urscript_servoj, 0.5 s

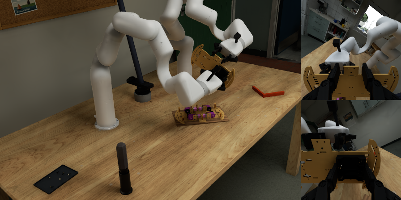R joints 53 24 -33 128 119 93 -117, 464 75 231, 0 100 10, 87 5 -49, 57. L joints 87 40 -104 139 104 126 79, 445 112 315, 0 -100 -9, -87 -5 50, 52. Camera 1227 -1187 815, -63 64 -44, 73 68 -6
servoj([0.9310, 0.4194, -0.5758, 2.2426, 2.0710, 1.6304, -2.0442]) # right
rq_move(92) # right
servoj([1.5183, 0.7055, -1.8164, 2.4195, 1.8167, 2.2077, 1.3831]) # left
rq_move(105) # left

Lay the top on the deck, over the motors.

servoj([0.9308, 0.4193, -0.5758, 2.2431, 2.0713, 1.6307, -2.0428]) # right
rq_move(119) # right
servoj([1.2759, 0.6526, -1.7919, 2.3715, 1.6045, 2.3220, 1.2570]) # left
rq_move(93) # left
